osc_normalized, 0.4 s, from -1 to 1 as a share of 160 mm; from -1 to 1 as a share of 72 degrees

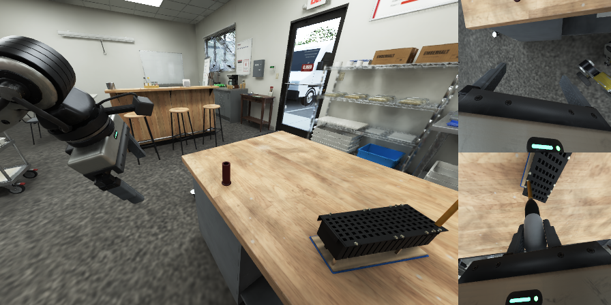R 542 -465 293, 26 -6 -96, 52 85 9, 35. L 347 280 290, 42 0 -91, -78 -51 -36, 108. Base. Camera 129 22 479, 87 22 -45, 24 -97 0

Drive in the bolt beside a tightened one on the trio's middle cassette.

[0.034, -0.051, -0.011, 0.025, 0.009, 0.001, 0.55, 0.000, 0.000, 0.000, 0.000, 0.000, 0.000, -0.96, 0.000, 0.000, 0.000]
